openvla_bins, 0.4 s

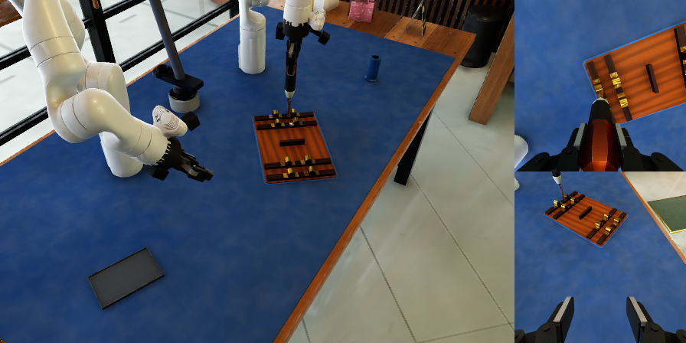R -135 -11 954, 47 26 85, 67 52 -53, 60. L 104 -319 1274, -3 70 71, -23 69 -69, 30. Camera 1617, 0 -72 -70

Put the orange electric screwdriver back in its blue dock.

128 128 128 128 128 128 179 116 133 120 141 140 116 1
